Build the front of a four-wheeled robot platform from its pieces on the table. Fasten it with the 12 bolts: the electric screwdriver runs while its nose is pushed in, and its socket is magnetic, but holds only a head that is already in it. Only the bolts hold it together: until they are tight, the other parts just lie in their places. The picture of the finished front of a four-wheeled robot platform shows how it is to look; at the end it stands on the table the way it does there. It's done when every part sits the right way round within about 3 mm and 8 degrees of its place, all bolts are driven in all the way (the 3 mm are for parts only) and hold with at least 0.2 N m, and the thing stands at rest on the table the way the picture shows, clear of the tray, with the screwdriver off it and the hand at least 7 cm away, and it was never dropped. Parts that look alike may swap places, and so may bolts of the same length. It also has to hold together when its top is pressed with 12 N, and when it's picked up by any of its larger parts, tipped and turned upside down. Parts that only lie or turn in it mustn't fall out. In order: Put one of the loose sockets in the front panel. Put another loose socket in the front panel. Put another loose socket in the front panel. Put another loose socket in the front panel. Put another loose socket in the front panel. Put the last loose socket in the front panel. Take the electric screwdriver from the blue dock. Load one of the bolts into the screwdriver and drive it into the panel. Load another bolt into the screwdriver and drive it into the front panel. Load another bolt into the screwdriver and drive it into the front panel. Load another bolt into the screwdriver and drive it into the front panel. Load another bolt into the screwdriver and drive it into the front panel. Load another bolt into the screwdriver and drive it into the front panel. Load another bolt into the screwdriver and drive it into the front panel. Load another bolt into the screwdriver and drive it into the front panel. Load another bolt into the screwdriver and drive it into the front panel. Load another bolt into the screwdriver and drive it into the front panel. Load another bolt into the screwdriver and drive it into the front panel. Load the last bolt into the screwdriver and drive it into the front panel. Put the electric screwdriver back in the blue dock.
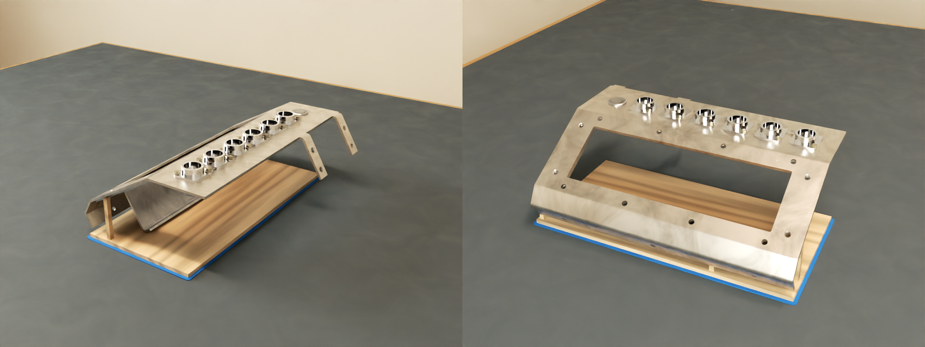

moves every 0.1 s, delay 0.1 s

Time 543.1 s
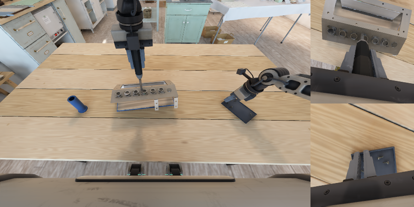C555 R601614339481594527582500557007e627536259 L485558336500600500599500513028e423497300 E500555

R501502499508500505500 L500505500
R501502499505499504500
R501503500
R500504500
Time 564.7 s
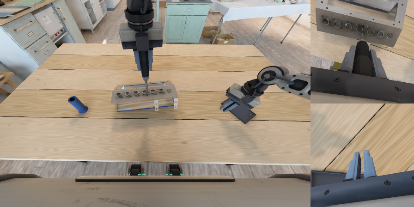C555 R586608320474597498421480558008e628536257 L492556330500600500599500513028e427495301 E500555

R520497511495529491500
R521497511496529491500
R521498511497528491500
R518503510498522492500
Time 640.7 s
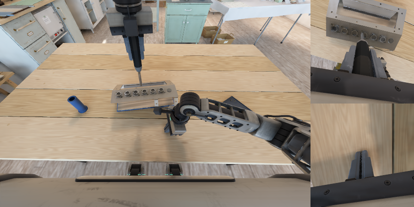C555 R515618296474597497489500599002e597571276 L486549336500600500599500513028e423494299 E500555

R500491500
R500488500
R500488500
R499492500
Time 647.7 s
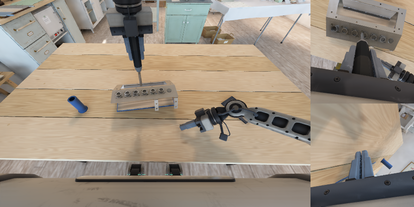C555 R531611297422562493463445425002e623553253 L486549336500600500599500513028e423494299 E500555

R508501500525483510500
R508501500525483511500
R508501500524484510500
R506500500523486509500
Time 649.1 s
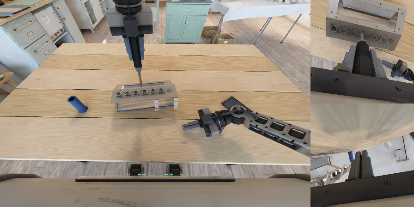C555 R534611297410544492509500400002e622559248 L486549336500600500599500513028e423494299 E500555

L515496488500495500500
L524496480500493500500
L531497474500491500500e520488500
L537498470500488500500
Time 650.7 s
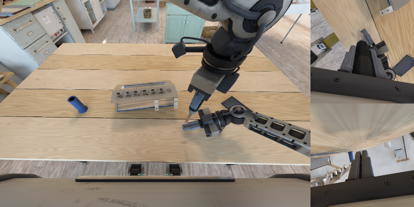C555 R534611297410544492509500400002e622559248 L533563296500600500564500577028e464486297 E500555

L499515500500498500500
L499511501
L499510501
L500505500
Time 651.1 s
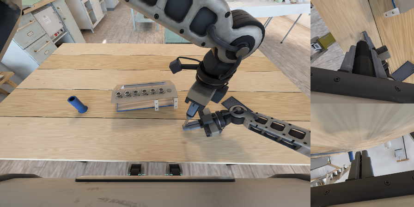C555 R534611297410544492509500400002e622559248 L533571297500600500560500580028e466489298 E500555

hold
R500499500
hold
hold
hold
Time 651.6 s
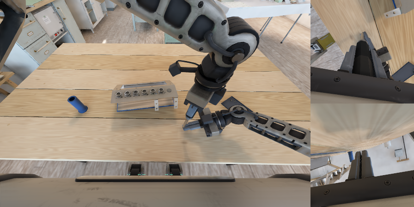C555 R534611297410544492509500400002e622559248 L533573297500600500560500580028e467490298 E500555

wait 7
L500500500
L501502501
L501503501
L501503501
L500502500
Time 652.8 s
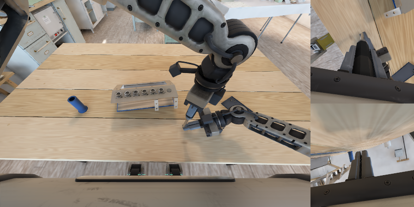C555 R534611297410544492509500400002e622559248 L533574297500600500560500580028e467490298 E500555

L500502500
hold
L499500500
hold
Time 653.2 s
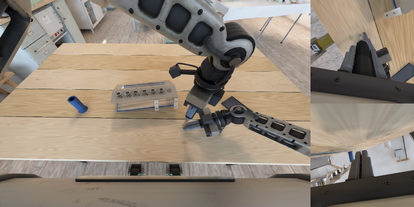C555 R534611297410544492509500400002e622559248 L533575297500600500560500580028e467491298 E500555

L500499500
L501499500
hold
L500500500
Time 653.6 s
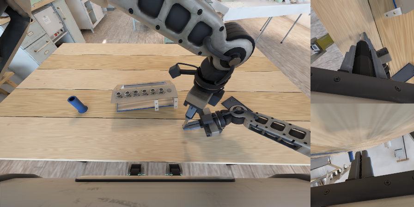C555 R534611297410544492509500400002e622559248 L533575297500600500560500580028e467491298 E500555

hold
hold
hold
L500500500
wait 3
L500500500501501500500
L500500500501506500500
L499500500500511500500
L499500501500514500500
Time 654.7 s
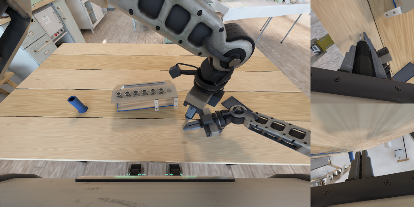C555 R534611297410544492509500400002e622559248 L533575297500600500563500578028e467491298 E500555

L500500500500515500500
L500500500501515500500
L500499500501515500500
L500500500500515500500
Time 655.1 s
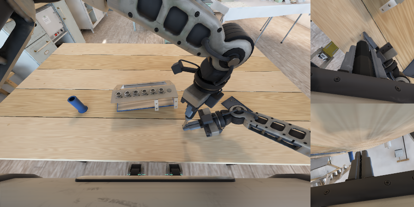C555 R534611297410544492509500400002e622559248 L533575297500600500578500562028e466493299 E500555

L500500500500515500500
L500500500500515500500
L500500501500515500500
L501499501500515500500
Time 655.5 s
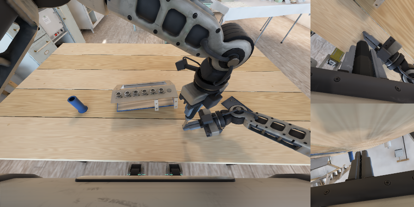C555 R534611297410544492509500400002e622559248 L533575297500600500590500543028e466494300 E500555

L501499501500515500500
L501499500501515500500
L500500500501514500500
L500500500501509500500
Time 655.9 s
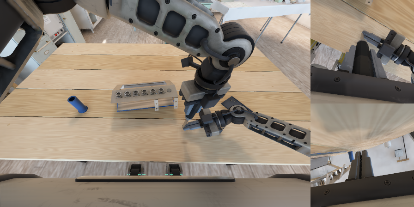C555 R534611297410544492509500400002e622558248 L533575297500600500598500522028e465496301 E500555

hold
hold
L500500500500500500500
hold
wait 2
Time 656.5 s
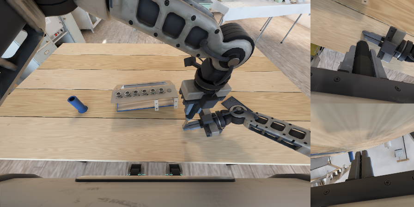C555 R534611297410544492509500400002e622559248 L533575297500600500599500514028e465496301 E500555

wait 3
L500499500501503500500
L500499500501509500500
L500499500500515500500
L500499500500517500500
L500499500500518500500
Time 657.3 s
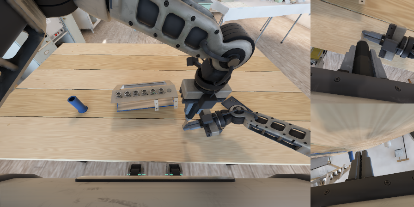C555 R534611297410543492509500400002e622559248 L533575297500600500600500498028e465498302 E500555

L500499500500518500500
L500499500500518500500
L500499500500517499500
L500499500500514499500
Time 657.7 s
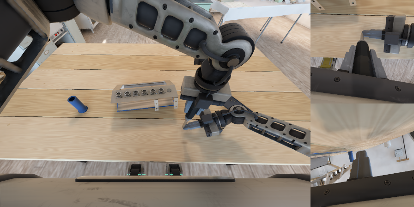C555 R534611297410543492509500400000e622559248 L533575297500600500597500475028e465499302 E500555

L500499500500508500500
L501499500
hold
L501500500
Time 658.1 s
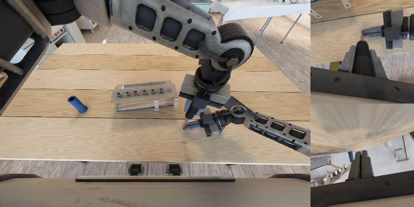C555 R534611297410543492509500400002e622558248 L533575297500600500593500462028e464500303 E500555

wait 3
L500499500
hold
L500499500500501499500
L500499500500507499500
L500500500500514499500
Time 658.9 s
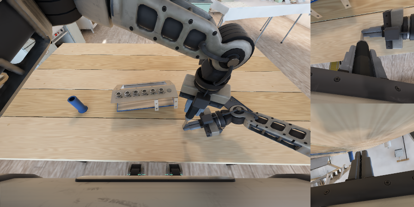C555 R534611297410544492509500400002e622558248 L533575297500600500593500462028e464500303 E500555

L501500500500518499500
L501500500500519500500
L501500500501519500500
L500500499501518499500
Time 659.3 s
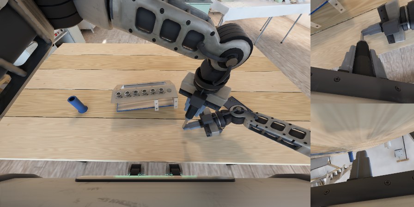C555 R534611297410544492509500400000e622558248 L533575297500600499581500441028e464501304 E500555

L500499500500512499500
hold
hold
hold
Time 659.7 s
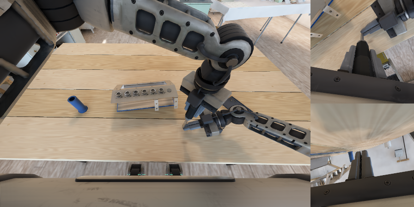C555 R534611297410544492509500400002e622558248 L533575297500600500569500428028e464502304 E500555

hold
L500500500
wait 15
R499500500500500500514
R499500500500500500512
hold
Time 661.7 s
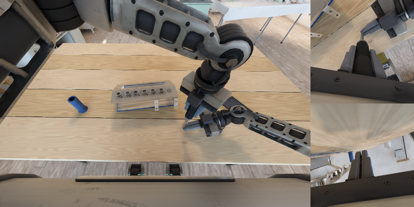C555 R533611297410544492509500400016e622559248 L533575297500600500569500428028e464502304 E500555

hold
R506501500 L500496500500499500500
R516501501 L500492500500498500500
R525500503499500499496 L500486500500497500500
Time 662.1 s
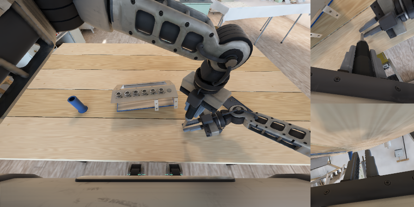C555 R534611297410544492509500400014e622558247 L533575297501600500570499428028e464502304 E500555

R531500507497501498500 L500480499500496500500
R532499511491505496500 L499473500500493500500
R530498514483510492500 L498466501500490500500
R527498514477513489500 L496462504500488500500
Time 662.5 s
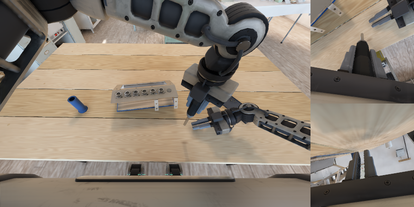C555 R546611300412546492506493400009e625554246 L533567297501600500574499433028e462498303 E500555

R526498514475515487500 L493463508500485500500
R524498514476517487500 L487471515500483500500
R522497515477518487500 L480481522500482500500
R521498514477519487500 L474490528500481500500
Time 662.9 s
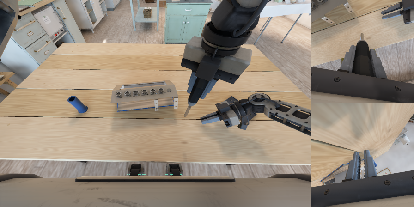C555 R558610306419558493480461410009e626548249 L530553300501600500587499451028e458491301 E500555

R521499513478520487500 L470496531500481500500
R520500512479521488500 L468499532500482501500e474498500
R519499512480522488500 L468499533500482501500
R519499512480522488500 L468499534500482500500
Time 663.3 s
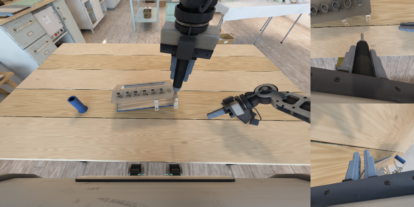C555 R568610312431572494445441441009e627544252 L516550315500600500598500480028e444490301 E500555

R520499512481523488500 L467500535500483500500
R520499512482524488500 L469500534500485500500
R520498511483525487500 L472500530500487500500
R519497511484525488500 L476501525501490500500
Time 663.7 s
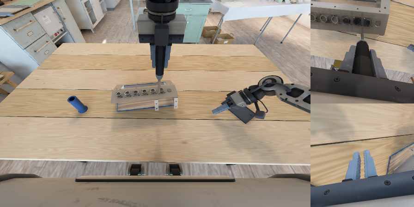C555 R575609317441580495423441476009e627543254 L504550328501600500600499502028e437491301 E500555

R518497511485526488500 L481502520501493500500
R519498512486527488500 L489505513500496500500
R520498512488527488500 L495508506
R521498512489527488500 L499508501
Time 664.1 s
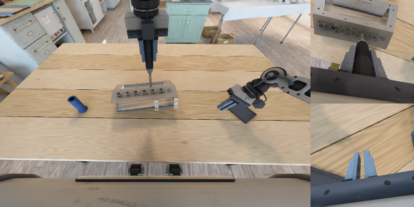C555 R583608322455589496412456520009e627542256 L496552337501600500599499513028e433493301 E500555

R521499513489528488500 L499505500
R521499513490529489500 L500502500
R520498512492529489500 L500501500
R522497512493529489500e498496509
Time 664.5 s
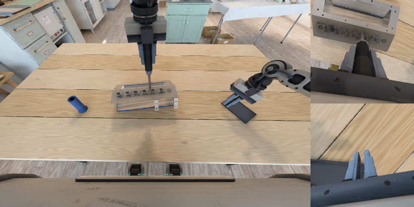C555 R592607327469595497424477561009e625542260 L495555337501600500599499513028e432494302 E500555

R524497514494529489500
R525497515495529489500
R525497516497529489500
R524500514498525490500
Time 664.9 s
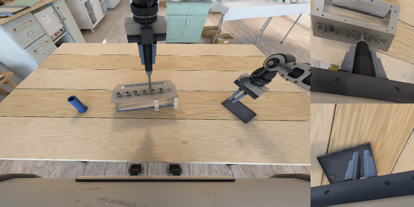C555 R602606333484599498454494589009e624541264 L495555337501600500599499513028e432494302 E500555

R519506511499519493500
R513513507499512496500
R506517503500505498500
R501514501
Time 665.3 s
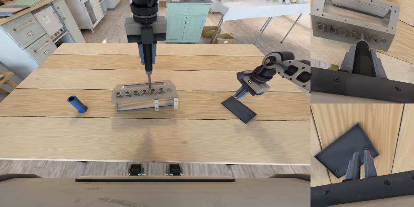C555 R611608338494600499482500598009e622542268 L495554337501600500599499513028e432494302 E500555

R500507500
hold
hold
hold
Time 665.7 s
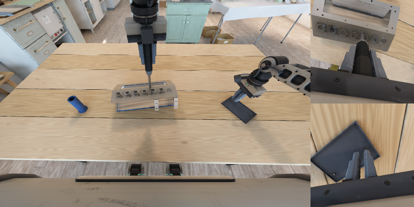C555 R611612338495600499483500598009e621543268 L495554337501600500599499513028e432494302 E500555

hold
hold
L501501500
L501503500500500501500
L500503500
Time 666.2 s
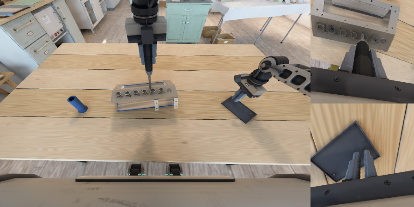C555 R611612338495600499483500598009e621543268 L495555337501600500599499513028e432494302 E500555

L499502499
L499502499
L500502500
hold
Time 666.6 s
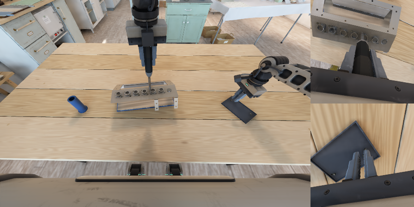C555 R611612338495600499483500598009e621543268 L495556337500600500599500513028e432495302 E500555

hold
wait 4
L500500500
L500501500
hold
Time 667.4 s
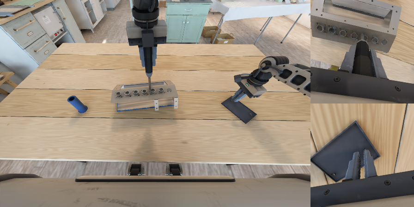C555 R611612338495600499483500598009e621543268 L495557337500600500599500513028e433495302 E500555

L500501500
hold
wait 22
L500501499
R501501500499500502500 L500502499
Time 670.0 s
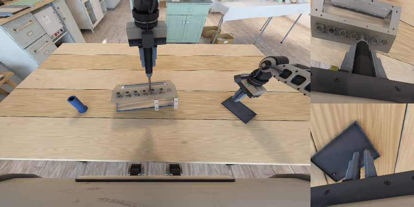C555 R611612338495600499483500598009e621543268 L495557337500600500599500513028e433495302 E500555

R501502500499499506500 L500504500
R501503500498499509500 L500505500
R501503501498498511500 L500506500
R501503501497498514500
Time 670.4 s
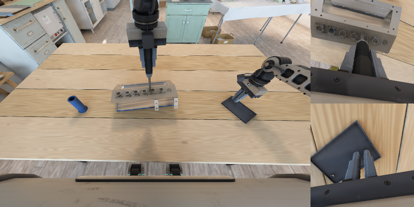C555 R611613338485599497482500598009e621544269 L495558337500600500599500513028e433496302 E500555

R501503500497498515500 L500505500
R501503500498499513500
R501503500498499511500
R501502500498499509500
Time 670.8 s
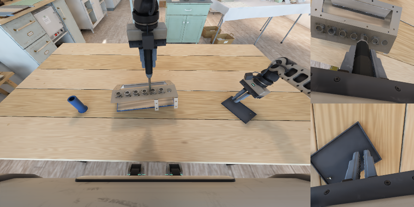C555 R612614338466594493479500598009e618546273 L495558337500600500599500513028e433496303 E500555

R501501501499499506500
R501503500
R500504500 L500505500
R501504500
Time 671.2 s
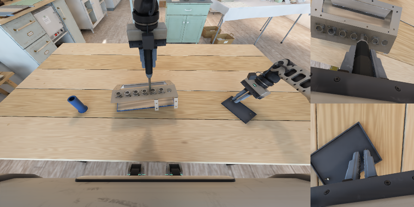C555 R612615338459591491478499598009e615548276 L495558337500600500599500513028e433496303 E500555

R501503501
R500504501
L499504500
R500502500
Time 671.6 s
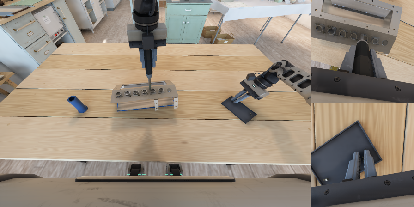C555 R612617339459591491478499598009e614548277 L495558337500600500599500513028e433496303 E500555

L499505500
L500505500500500500500
R500502500499500500491
hold
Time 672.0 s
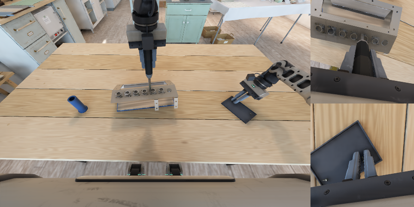C555 R612617339459591491478499598009e614548277 L495559337500600501599500513028e432496303 E500555

hold
hold
hold
hold
